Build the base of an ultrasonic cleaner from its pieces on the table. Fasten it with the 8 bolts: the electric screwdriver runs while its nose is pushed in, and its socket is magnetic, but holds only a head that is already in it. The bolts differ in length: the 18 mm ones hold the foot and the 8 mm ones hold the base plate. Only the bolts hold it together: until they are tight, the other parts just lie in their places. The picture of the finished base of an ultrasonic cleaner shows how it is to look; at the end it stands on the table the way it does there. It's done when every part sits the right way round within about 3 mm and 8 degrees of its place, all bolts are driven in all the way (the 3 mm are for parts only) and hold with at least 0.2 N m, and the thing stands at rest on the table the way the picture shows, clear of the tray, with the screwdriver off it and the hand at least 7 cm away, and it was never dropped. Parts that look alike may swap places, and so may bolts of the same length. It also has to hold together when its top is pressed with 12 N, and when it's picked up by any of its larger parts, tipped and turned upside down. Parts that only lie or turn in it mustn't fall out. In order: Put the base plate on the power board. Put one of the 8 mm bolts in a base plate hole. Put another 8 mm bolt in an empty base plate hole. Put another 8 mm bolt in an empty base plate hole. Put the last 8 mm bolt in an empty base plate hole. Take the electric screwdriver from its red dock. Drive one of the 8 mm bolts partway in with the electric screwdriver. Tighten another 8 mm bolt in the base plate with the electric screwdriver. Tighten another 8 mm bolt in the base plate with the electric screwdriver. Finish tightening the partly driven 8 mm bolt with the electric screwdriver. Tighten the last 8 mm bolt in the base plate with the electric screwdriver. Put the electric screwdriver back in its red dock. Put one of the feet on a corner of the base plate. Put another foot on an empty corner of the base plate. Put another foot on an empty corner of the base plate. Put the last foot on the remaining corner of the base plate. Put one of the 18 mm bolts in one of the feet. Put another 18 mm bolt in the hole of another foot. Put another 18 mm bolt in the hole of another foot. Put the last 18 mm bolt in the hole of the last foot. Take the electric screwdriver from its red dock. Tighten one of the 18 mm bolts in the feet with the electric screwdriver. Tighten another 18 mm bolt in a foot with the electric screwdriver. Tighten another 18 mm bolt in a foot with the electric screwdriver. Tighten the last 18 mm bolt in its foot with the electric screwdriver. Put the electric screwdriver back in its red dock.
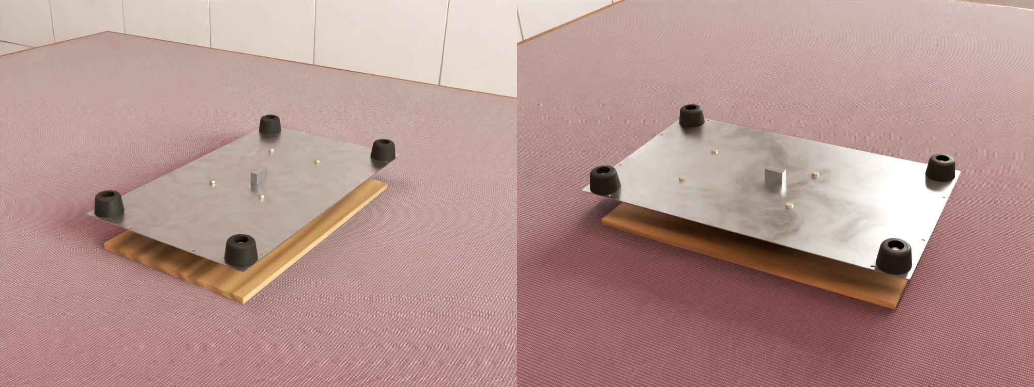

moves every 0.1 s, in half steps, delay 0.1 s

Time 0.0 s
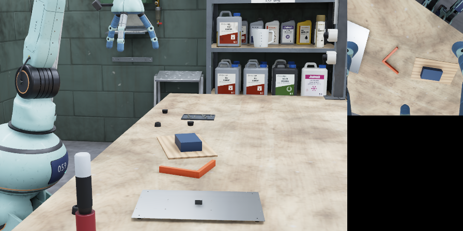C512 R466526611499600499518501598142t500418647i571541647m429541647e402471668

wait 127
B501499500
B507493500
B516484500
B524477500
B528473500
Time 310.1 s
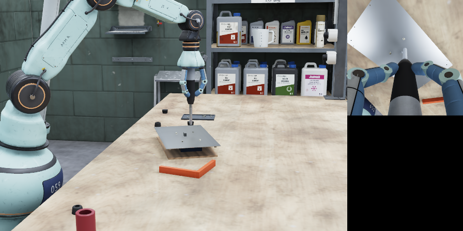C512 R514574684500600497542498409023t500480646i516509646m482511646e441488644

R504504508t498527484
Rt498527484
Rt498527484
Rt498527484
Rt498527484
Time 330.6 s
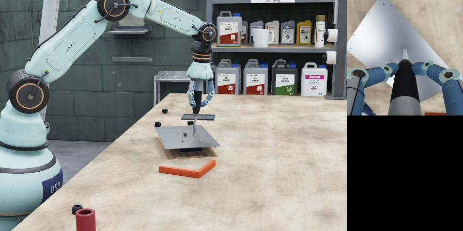C512 R519583684490599505541509409023t500481646i516510646m482511646e450497646

R501512512490500504500t497527484
R499512512490498502500t497527484
R497512514490498500500t497527484
R497512514490500500500t497527484
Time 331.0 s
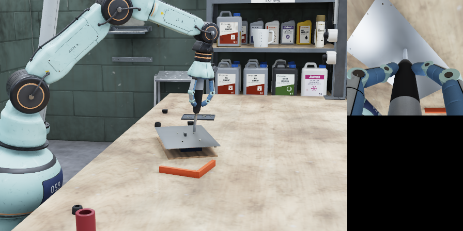C512 R520583686488599498542503409023t500481646i516510646m482511646e452500649

R495512512490500498500t497527484
R492510510492500496500t497527484
R490510508492500494500t497527484
R492508506t497527484
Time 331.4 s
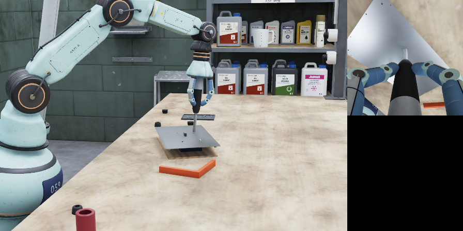C512 R519583688491599491542495409023t500481646i516510646m482511646e451500652

R494502504498498498500t497527484
R496500498502498498500t497527484
R492500492508500496500t497527484m534477471
R489500488514500493500t497527484
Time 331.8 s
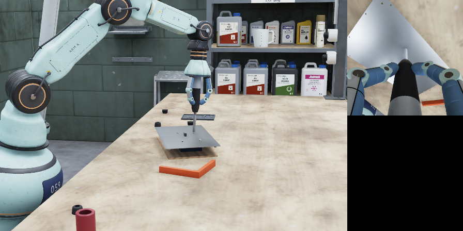C512 R518582688494599490542493410023t500481646i516510646m482511646e449497650

R487502487514500493500t497527484
R489504488512500493500t497527484i472483479
R494504494t497527484m534476470
Rt497527484m534476471
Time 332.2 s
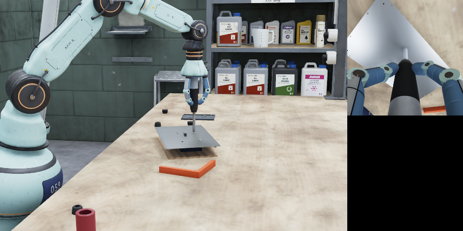C512 R516582686500600498542498409023t500481646i516510646m482511646e444491646

Rt497527484
Rt497527484
Rt497527484
Rt497527484
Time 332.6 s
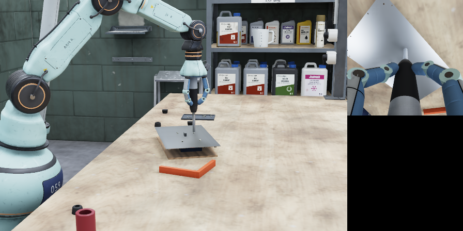C512 R516582686500600498542498409023t500481646i516510646m482511646e444491646

Rt497527484
Rt497527484
Rt497527484
R502504500502500506500t497527484
R514504497503500514500t497527484
